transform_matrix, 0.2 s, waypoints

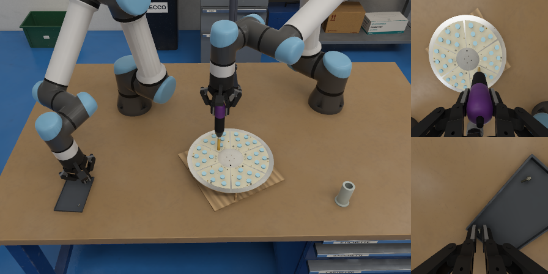R 484 -541 30, -10 14 -99, 55 -82 -17, 10. L 381 -69 249, 1 -1 -100, -11 -99 1, 35. Camera 1305 -138 1034, -71 2 -70, 2 100 0
right matrix: 0.830 0.549 -0.096 0.484 0.558 -0.819 0.135 -0.541 -0.005 -0.166 -0.986 0.030; gripper: 0.010
left matrix: 0.994 -0.112 0.006 0.381 -0.112 -0.994 -0.006 -0.069 0.007 0.006 -1.000 0.249; gripper: 0.035

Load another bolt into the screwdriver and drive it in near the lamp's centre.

right matrix: 0.830 0.549 -0.097 0.484 0.558 -0.819 0.135 -0.541 -0.005 -0.166 -0.986 0.030
left matrix: 0.993 -0.117 0.003 0.381 -0.117 -0.993 -0.009 -0.069 0.004 0.008 -1.000 0.255; gripper: 0.025
